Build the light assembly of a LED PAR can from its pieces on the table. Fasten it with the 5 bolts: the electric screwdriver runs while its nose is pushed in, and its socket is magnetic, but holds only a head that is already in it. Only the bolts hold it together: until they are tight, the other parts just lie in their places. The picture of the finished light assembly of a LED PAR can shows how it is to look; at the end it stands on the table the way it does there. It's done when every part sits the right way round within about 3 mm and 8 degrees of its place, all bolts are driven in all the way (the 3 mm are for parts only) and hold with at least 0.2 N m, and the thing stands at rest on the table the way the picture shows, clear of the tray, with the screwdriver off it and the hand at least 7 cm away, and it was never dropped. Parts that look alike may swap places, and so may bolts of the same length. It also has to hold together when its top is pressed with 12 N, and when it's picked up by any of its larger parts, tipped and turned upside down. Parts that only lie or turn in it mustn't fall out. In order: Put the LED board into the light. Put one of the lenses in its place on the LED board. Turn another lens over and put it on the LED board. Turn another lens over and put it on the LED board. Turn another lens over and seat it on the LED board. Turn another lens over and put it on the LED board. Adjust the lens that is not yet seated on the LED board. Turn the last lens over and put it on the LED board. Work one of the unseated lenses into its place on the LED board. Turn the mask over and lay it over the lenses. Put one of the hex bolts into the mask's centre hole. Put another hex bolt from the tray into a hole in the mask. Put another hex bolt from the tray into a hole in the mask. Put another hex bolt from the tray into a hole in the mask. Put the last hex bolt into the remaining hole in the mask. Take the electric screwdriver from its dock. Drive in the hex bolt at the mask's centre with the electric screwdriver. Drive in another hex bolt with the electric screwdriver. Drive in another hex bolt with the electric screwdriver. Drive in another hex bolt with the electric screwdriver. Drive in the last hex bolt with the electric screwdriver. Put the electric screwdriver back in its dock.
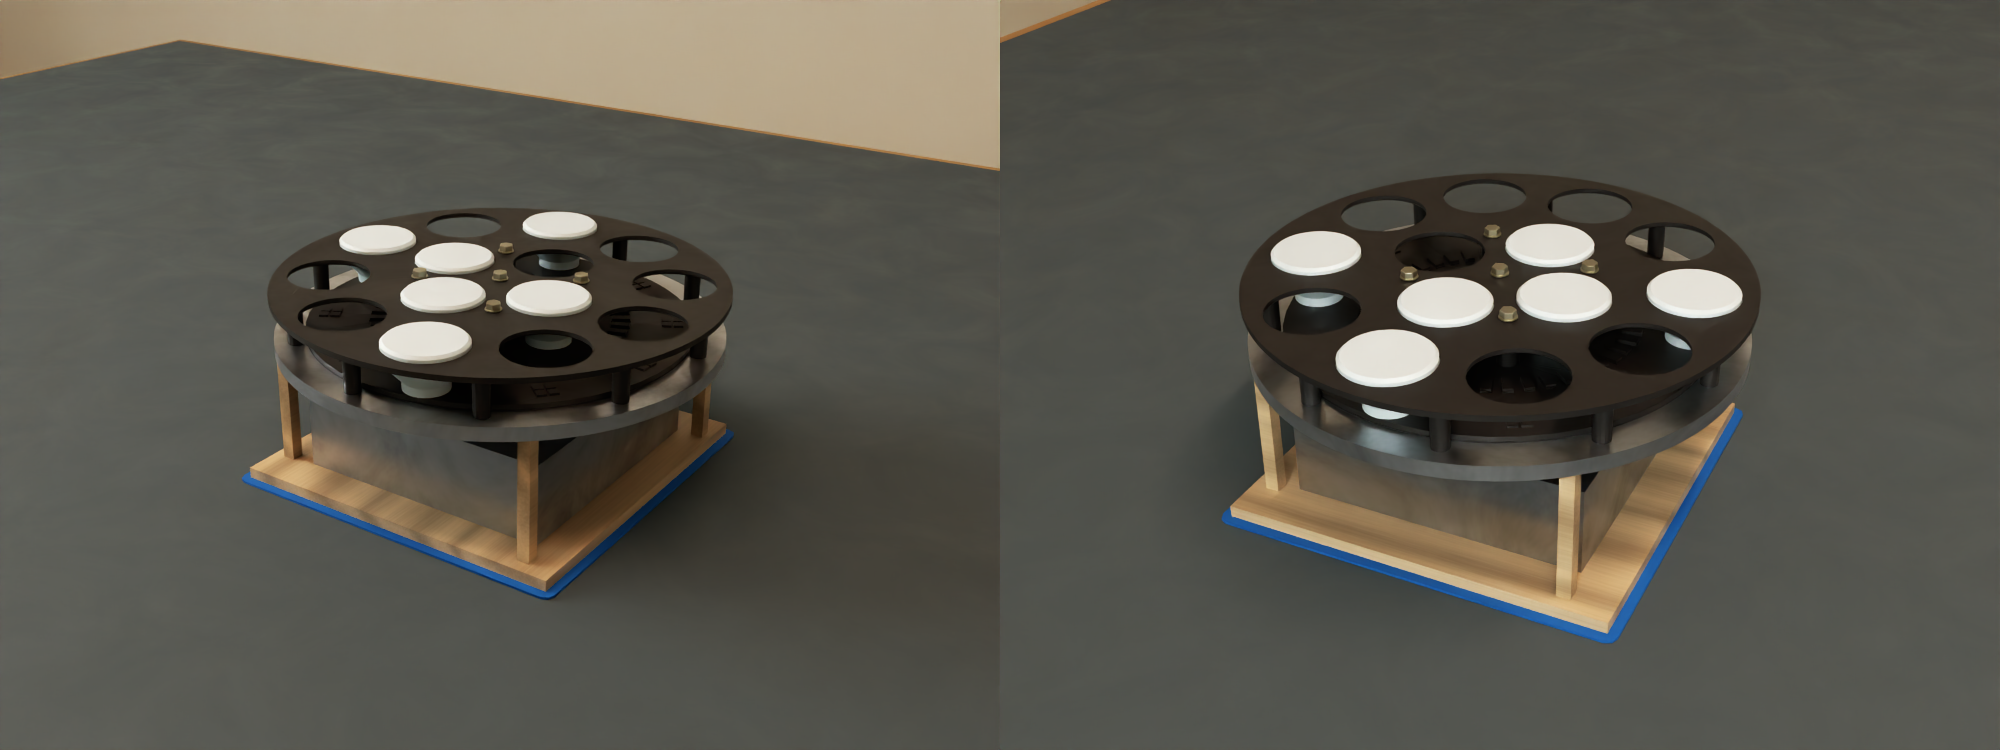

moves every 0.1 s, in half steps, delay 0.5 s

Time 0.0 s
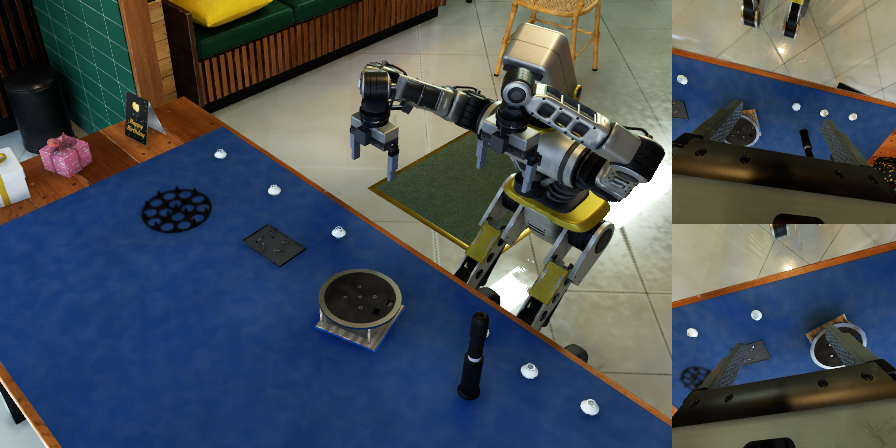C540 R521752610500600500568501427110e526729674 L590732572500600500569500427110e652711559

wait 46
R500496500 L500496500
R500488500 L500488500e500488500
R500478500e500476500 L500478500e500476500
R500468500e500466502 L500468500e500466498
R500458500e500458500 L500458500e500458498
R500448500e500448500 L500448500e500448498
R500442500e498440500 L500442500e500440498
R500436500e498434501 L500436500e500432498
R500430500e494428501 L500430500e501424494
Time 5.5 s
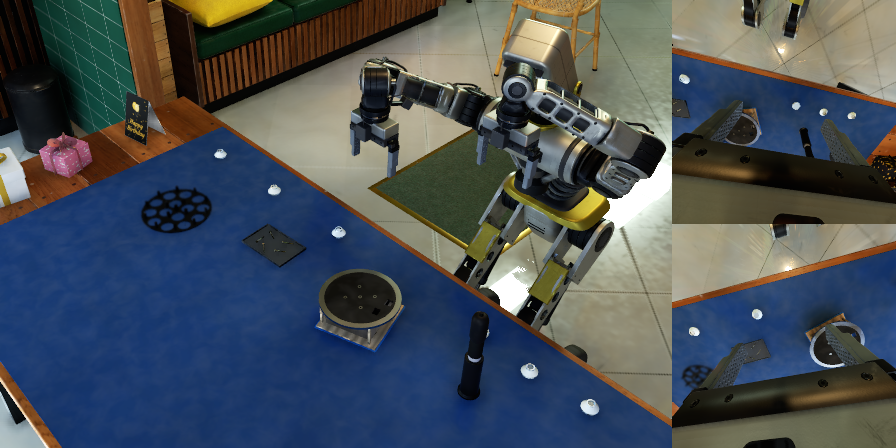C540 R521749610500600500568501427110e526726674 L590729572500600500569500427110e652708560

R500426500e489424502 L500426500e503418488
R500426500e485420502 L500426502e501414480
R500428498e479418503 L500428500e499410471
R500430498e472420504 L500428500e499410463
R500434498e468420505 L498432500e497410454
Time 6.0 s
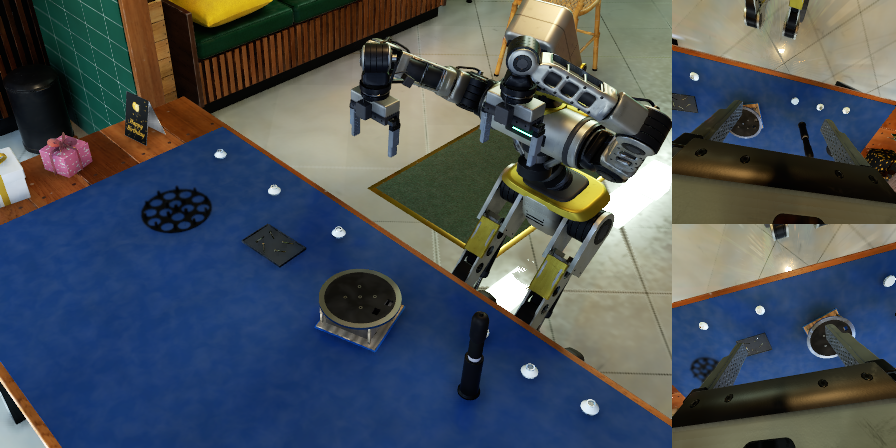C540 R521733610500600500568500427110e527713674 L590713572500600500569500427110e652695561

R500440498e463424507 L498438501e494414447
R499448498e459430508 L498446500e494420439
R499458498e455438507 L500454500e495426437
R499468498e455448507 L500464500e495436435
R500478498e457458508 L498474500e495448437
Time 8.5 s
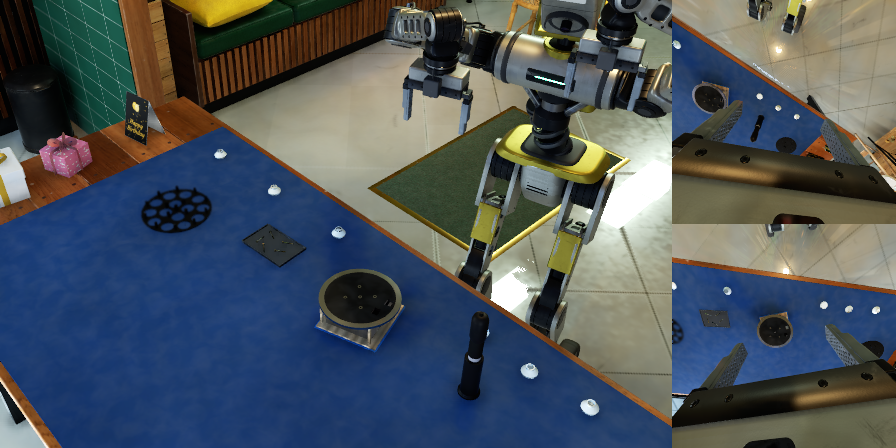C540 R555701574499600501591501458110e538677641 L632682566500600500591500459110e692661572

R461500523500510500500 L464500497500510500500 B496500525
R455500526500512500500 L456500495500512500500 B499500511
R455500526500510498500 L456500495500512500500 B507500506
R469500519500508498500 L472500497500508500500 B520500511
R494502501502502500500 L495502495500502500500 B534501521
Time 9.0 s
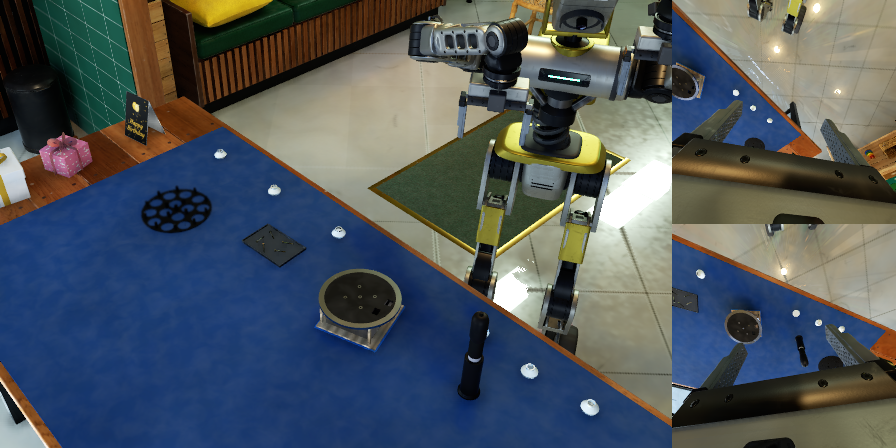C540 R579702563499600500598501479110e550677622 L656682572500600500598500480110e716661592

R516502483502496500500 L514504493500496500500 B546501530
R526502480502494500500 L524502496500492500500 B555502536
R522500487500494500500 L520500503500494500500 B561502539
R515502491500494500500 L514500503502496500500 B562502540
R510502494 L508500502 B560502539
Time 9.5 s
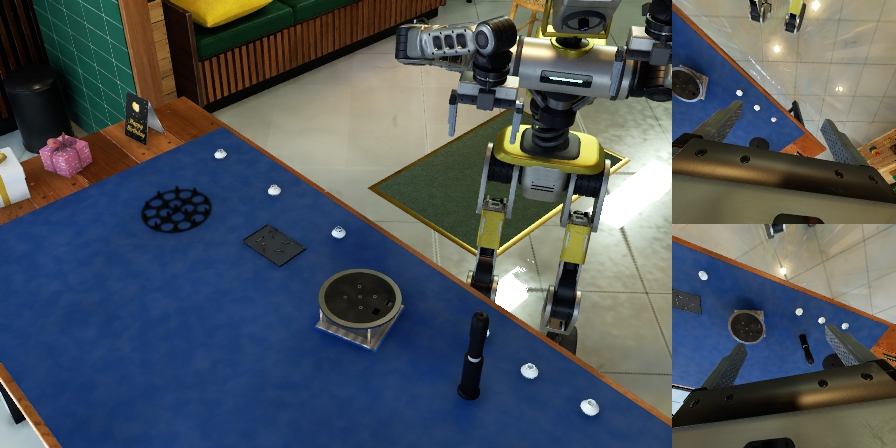C540 R574701562500600499597500476110e543678620 L652681568500600499597500477110e712660592

B555502536
R497498503500502500500 L498498501 B547502531
R488498507500504500500 L490498498498502500500 B536501523
R479498511498506500500 L484498496498506500500 B522501514
R470496515498508500500 L476498496500508500500
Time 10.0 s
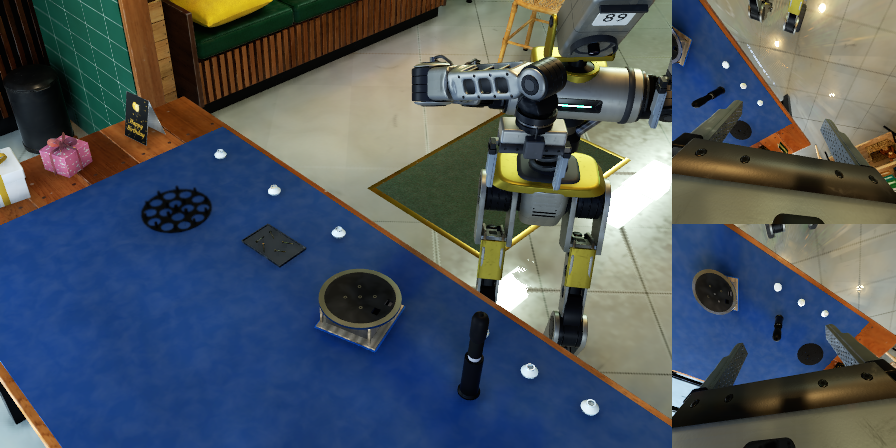C540 R588702520500600500600500495110e549678577 L664682540500600500600500495110e719660574

R467496517500508500500 L472498497500508500500 B501500495
R465498518500508500500 L470498497498508500500 B500499485
R460500513500508500500 L467502490500510500500 B502499475
R460502513500508500500e468498523 L468502488500510498500 B504500466
R465500516500510500500 L471500493500508500500 B505500457
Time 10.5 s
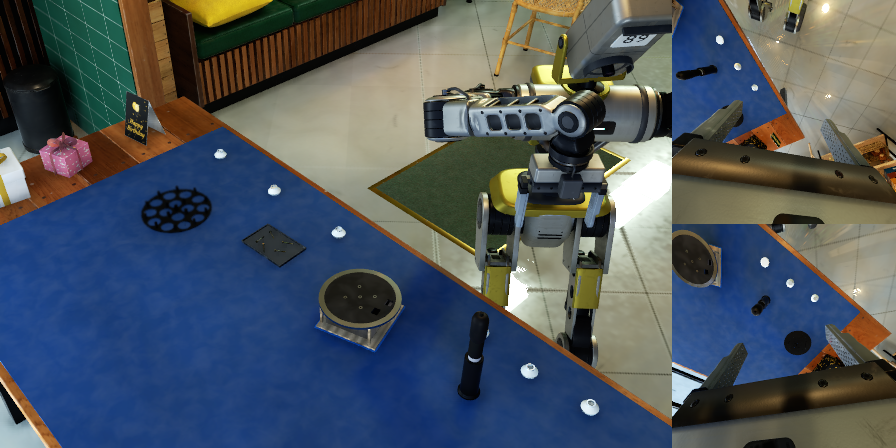C540 R595702497500600500600500500110e552678546 L669682522500600500600500501110e722660559

R469498519500510500500 L472498495500508500500 B506500449
R470500520500508500500 L472500497500508500500 B506500441
R471500518500506500500e478498523 L472502497500508500500 B506500435
R475500517500506500500 L475500500500506500500 B507499429
R481498518500506500500 L479498501500506500500 B508499424
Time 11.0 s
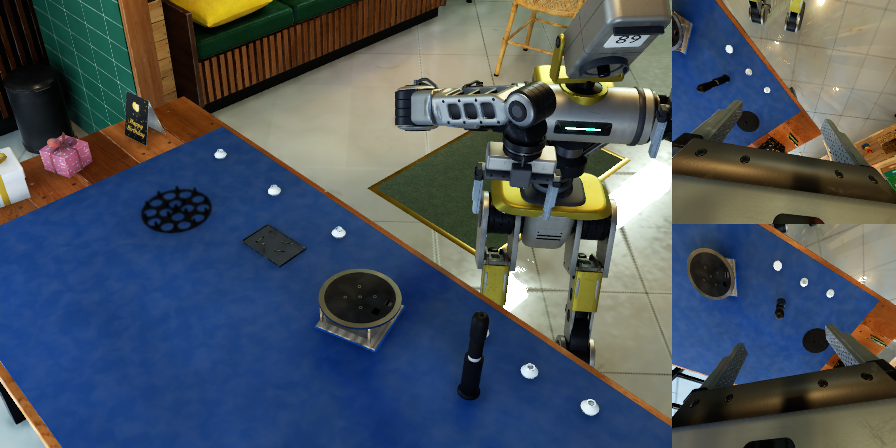C540 R576702505499600500599501484110e540679556 L652682517500600500599500484110e711660550

R484500517500506500500 L481500502500506500500 B508500421
R486500513 L487502503 B508500419
R493498511500502500500e497494512 L493500504498502501500 B508499418
R496498507 L495500503 B508499418
L496500501500502500500 B507499420
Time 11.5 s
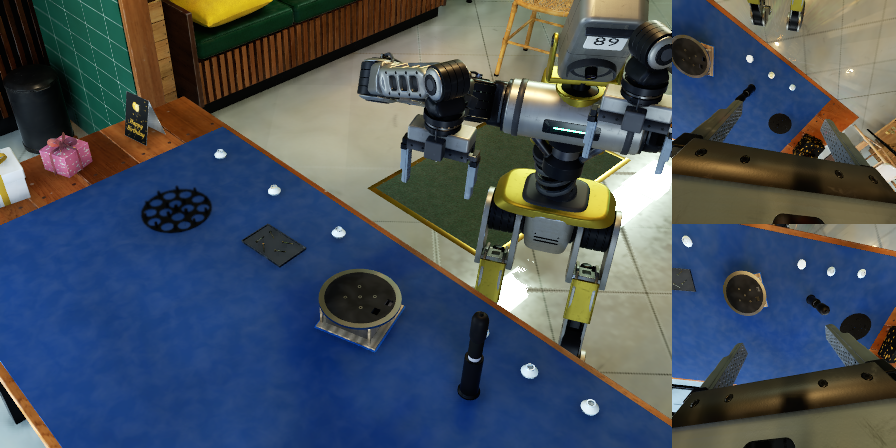C540 R544702525499600500589500455110e523679582 L621681514500600500590500456110e686659531

R500502498 L502500499500500500500 B507500422
R504500493 L507500498500498500500 B507500426
R505500487502498500500 L510498494 B507500431
R506500483502496500500 L512500493500496500500 B506499438
R505500479500494500500 L515500491500494500500 B506499445
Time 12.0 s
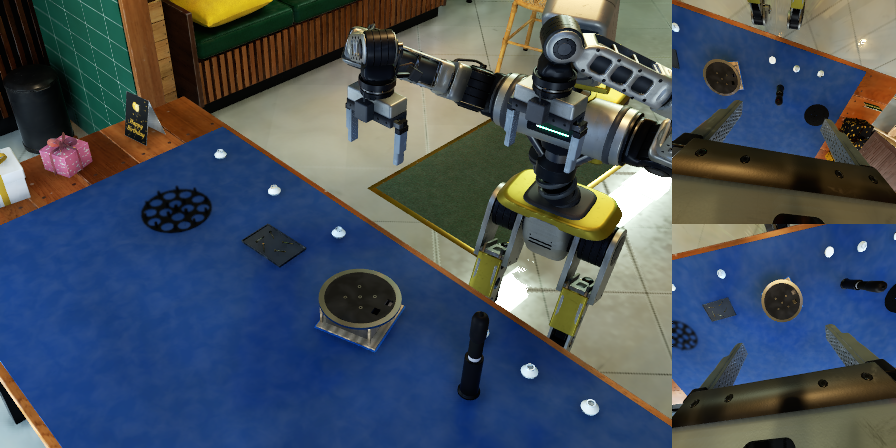C540 R518701556500600500570500428110e515679617 L587682520500600499570500429110e655659517

R506500475500494500500 L515500487500494500500 B505500452
R507500471500494500500 L518500484500494500500 B504500461
R508500467500492500500e497504470 L521500481500492500500 B502500470
R509498465500492500500 L523498481500492500500 B502500480
R507500465500492500500 L521500481500492500500 B501500489
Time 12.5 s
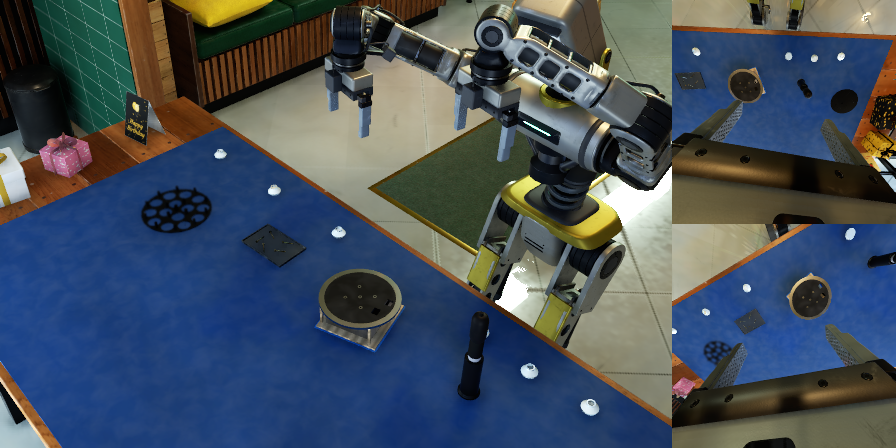C540 R506702581500600501551501414110e519678643 L565682530500600499552500414110e628659511

R505500462500492500500 L522502479502490500500
R506500467500492500500 L521500481502492500500
R506500477 L515498487500496500500
R503500486500496500500 L508500494498498500500
hold
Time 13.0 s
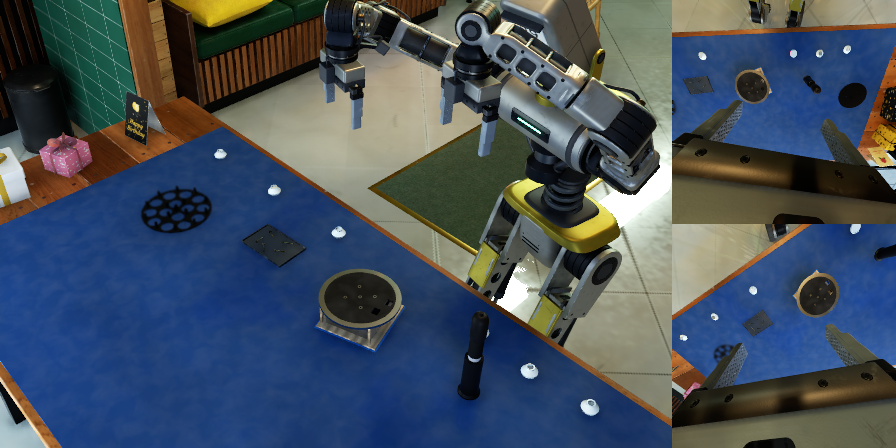C540 R504701587500600501547500411110e522678649 L559681533500600499547499412110e618660507

hold
hold
hold
hold
hold
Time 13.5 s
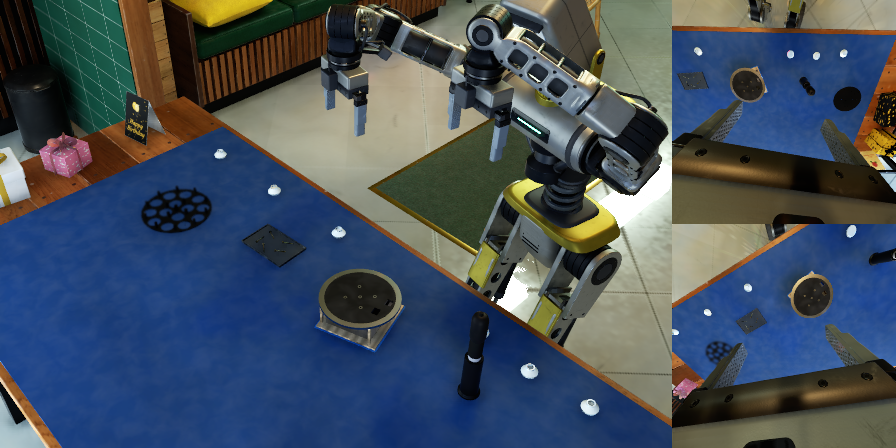C540 R505701581500600501551501414110e523678643 L563682529500600499552500414110e622661503

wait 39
R505506497500502500500 L501506494500498500500
R512516493498506500500e501500506 L505516487500496500500e515502491
R524532485497512497500e501496513 L512532470500490500500e533502483
R536548480495518495500e502492517 L520546453500484500500e549502477
R547564475495524495500 L523562442498480500500
R553576470496528493460 L522572435498478500500e546528462
R556584466494530490460e489522502 L520578435498476500500
R558586467494530490460 L520578435498476500460
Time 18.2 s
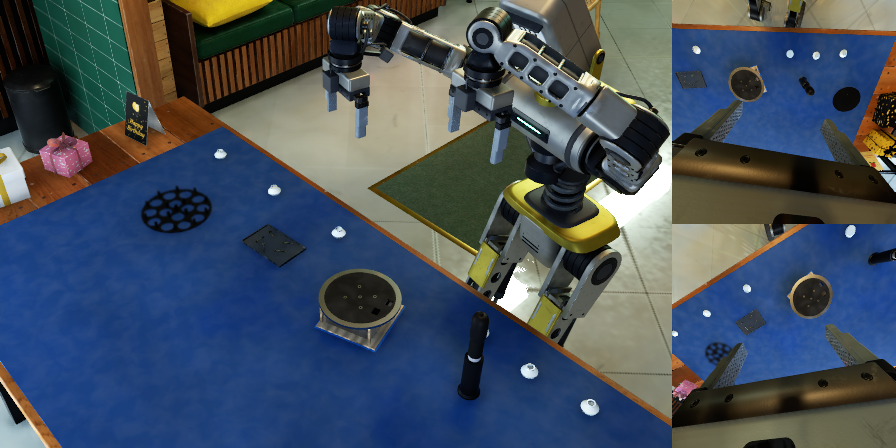C540 R506703580500600500550500413110e523678643 L563683528500600499553499415110e623661503

R562582466494530490484 L520578435498476500460
R562580464494530490500 L521578431498476500460
R563578462494530490500 L522578429498476500480e537540474
R564578464496530491500 L523576430498476500500
R566576465497530489500 L523578430498476501500
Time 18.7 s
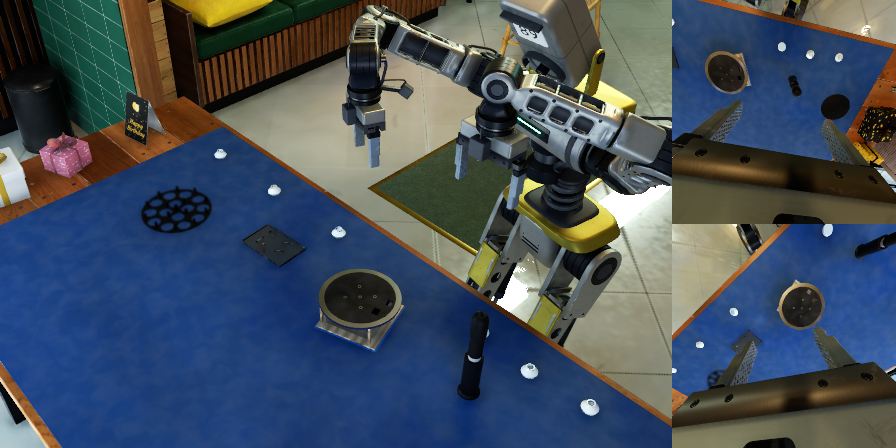C540 R518721573505600495529494404069e522680646 L569700513500600498567498426110e635666494

R562574464497530489500e498520467 L523584430498476500500
R560574463497530489500 L523584430498476500500
R558576465497530489500 L521580431498476501500
R560578467497530487500 L521578433498476501500e521532489
R560578467497530487500 L519578431496476499500e517536490
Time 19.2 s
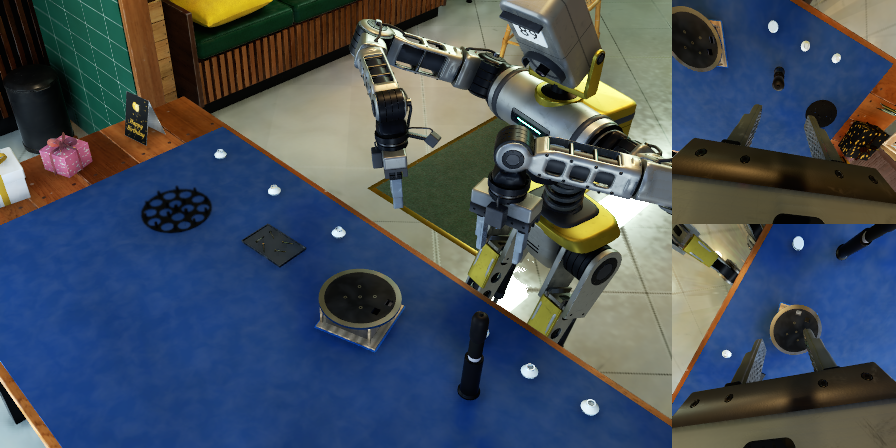C540 R535742563511599489501488401053e519687641 L575721495501600497582497443060e644678486

R560578467497530487500 L519576431496476499500
R560578467499528487500 L520578429498476501500
R561576468499528487500 L522576429498476501500
R564578466499530485500 L523578432498476501500e506540493
R564578466499530485500 L523578432498476501500
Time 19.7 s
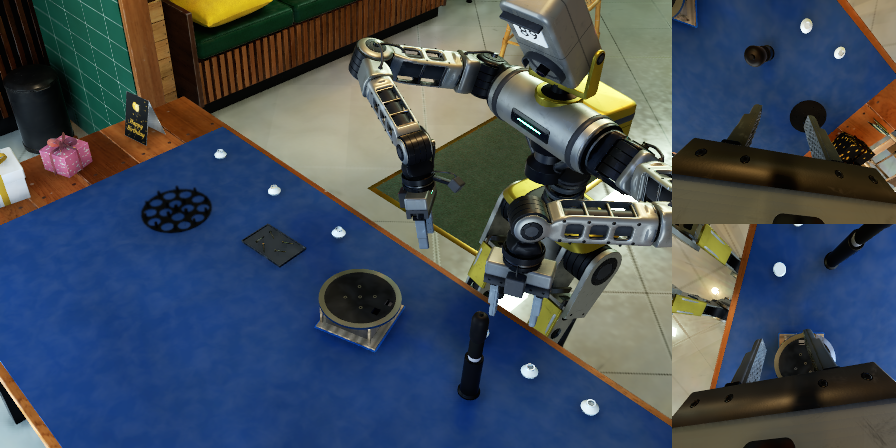C540 R551763554517597482472487405053e519694631 L581743476502600496593497462060e652689481

R560578467499528485500 L523578430498476501500
R553572470499526485500e526548455 L523576432496476501500
R546568470499524487500 L524578436496476501500e483524496
R535550476500518492500e524540471 L524576434498476501500
R524532485499510494500 L523574433496478501500
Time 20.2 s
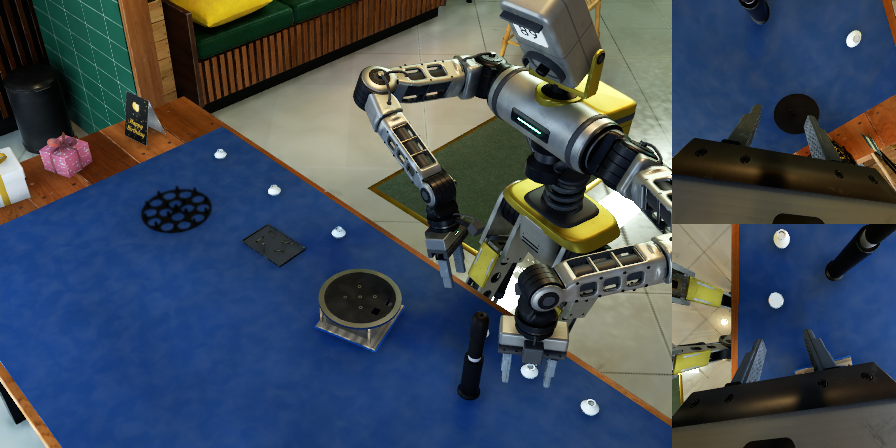C540 R568784545523594476447492416053e522706617 L586764458503600494599496484060e654699479

R512520495501506496500 L522574437496478501500
R503506497 L518566443498480501500
L515550456498486501500
L509534471498492501500
L501516486498496501500
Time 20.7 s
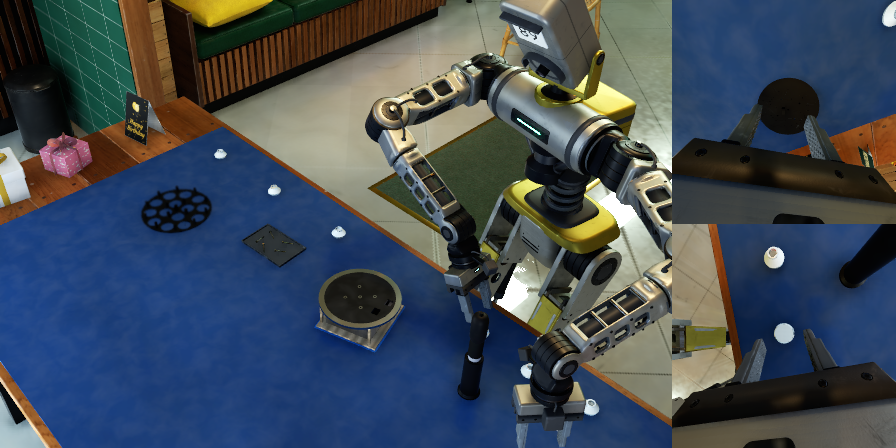C540 R581802537528591470429499430053e529718605 L593784439504600493600497507060e649706478

L499506494
hold
R500500500
hold
hold
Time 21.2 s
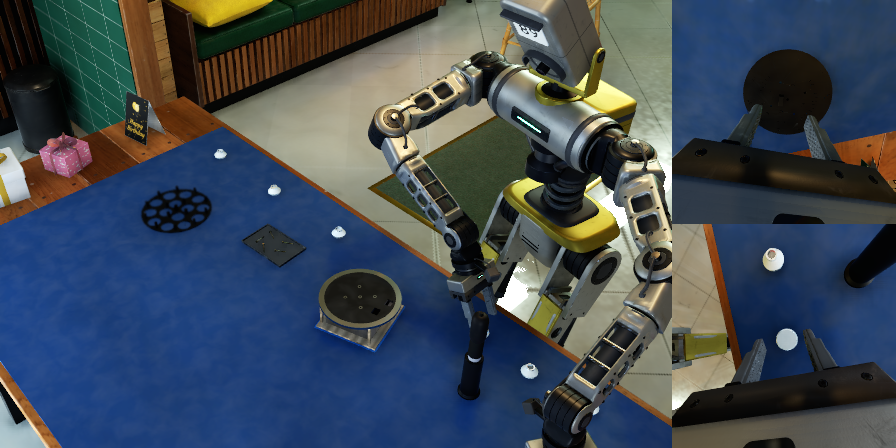C540 R583805536529591470427500432053e530721604 L598800426504600491598497522060e640715478

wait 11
L500502500500498500500
L498506500
L498512501502498500500
L498520501502494500500
L498528500500492500466
L498536500500492500500
L496540501502494500500
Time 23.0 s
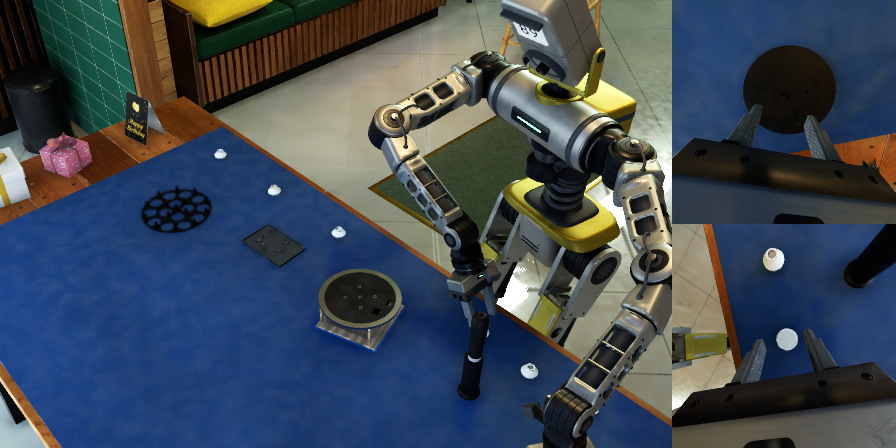C540 R583804536529591470427500432053e530721604 L598801425504599491597498523060e640715478

L498536500500494500500
L498528501
L500520502
L500516500
L500510498
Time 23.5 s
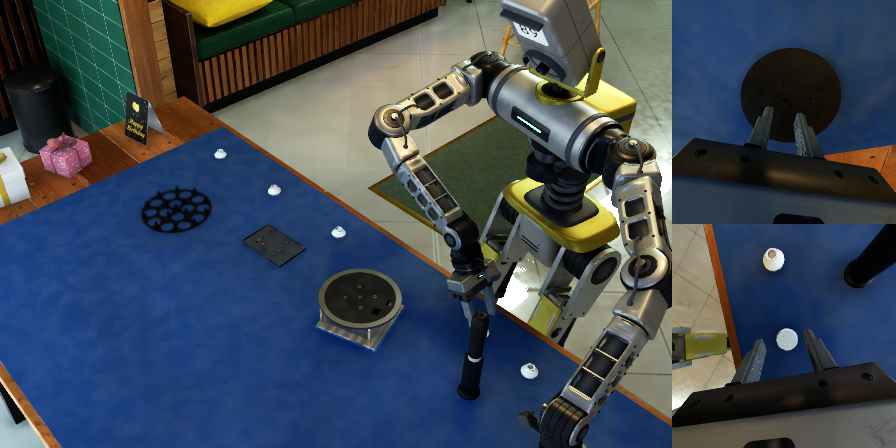C540 R583804536529591470427500432053e530721604 L597807426504600492596498528026e636720479

L500506500
hold
hold
L500500500500500500474
hold
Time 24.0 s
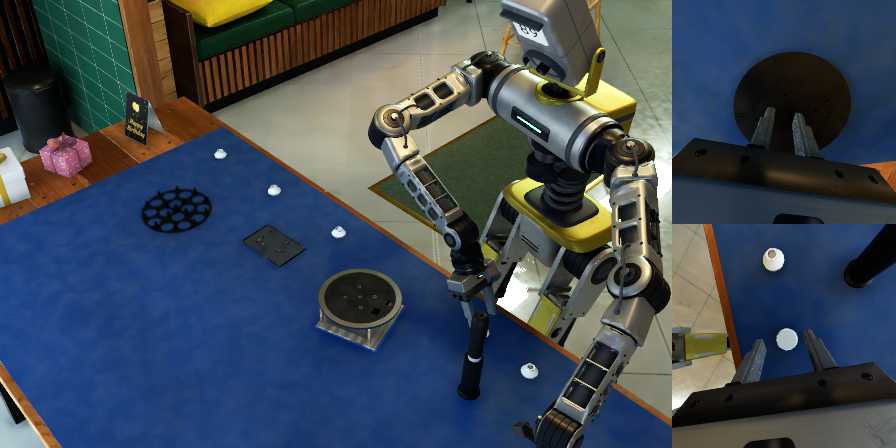C540 R583804536529591470427500432053e530721604 L597814426505600492595498530026e632725480

hold
hold
hold
hold
hold
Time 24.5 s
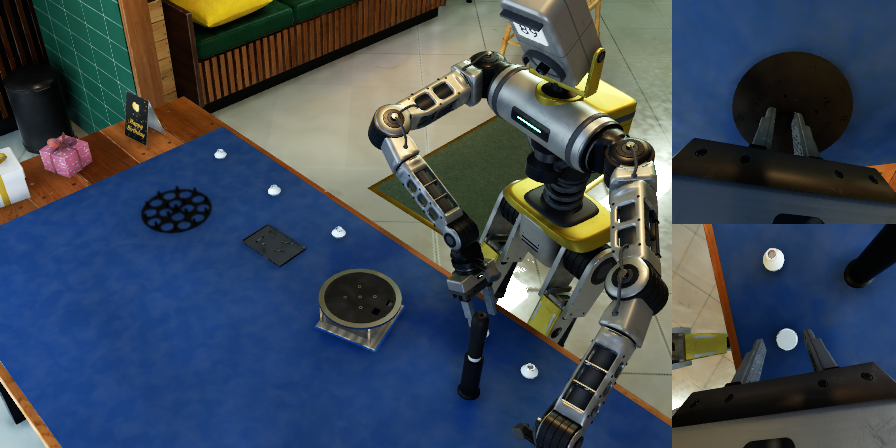C540 R583804536529591470427500432053e530721604 L597815426505600492595498530009e632725481

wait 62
R497498503500502502500 L500496500
R489494512 L500490500
R473486524503506503500 L502476500
R457476541505512505500 L502462500
R444468552504514509500 L497454503
R432462559506516510500 L487452511502498500500
R427460562508518510500e470444563 L470458521502496500500
R429458563505520512500 L453470534500494500500
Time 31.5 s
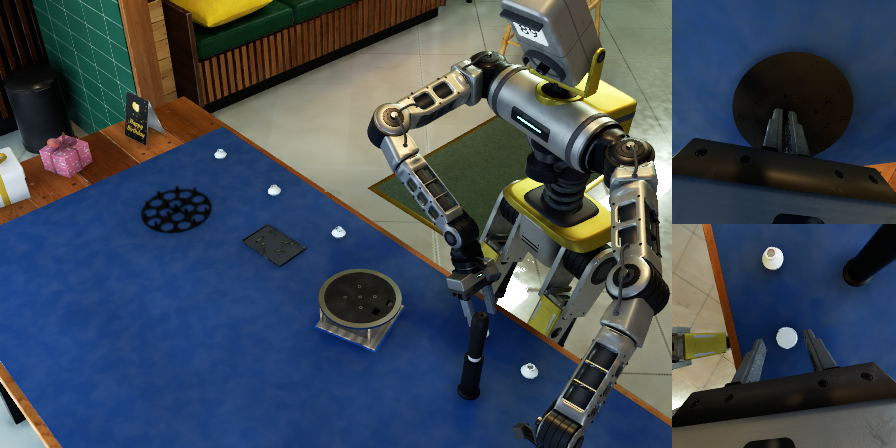C540 R582804537528591469426500432053e529720605 L597814426505600492595498530007e633725480

R430456565505520512500 L437482546500494500500e477478503
R430452567505520512500 L424488560502492500500
R428454569506520510500 L416490566501490502500
R426454566505518512500e495452581 L415490568500490502500
R428456567503518511500 L416490566500492502500
